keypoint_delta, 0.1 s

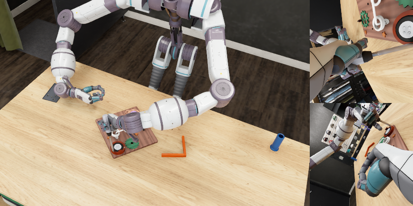R -228 1265 1292, 91 -7 42, 42 8 -90, 0, tips 24 49 133, 28 65 136, 9 55 84. L -238 1238 974, -88 42 -21, 10 -26 -96, 0, tips 83 -118 98, 31 -41 81, 7 -45 72. Base. Camera 2149, 4 72 69, 100 -5 0

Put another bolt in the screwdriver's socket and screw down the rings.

R500500500t500502499i500499499m500499501 L500498501501501499501501499t501500501i500497497m501496497 B500500500
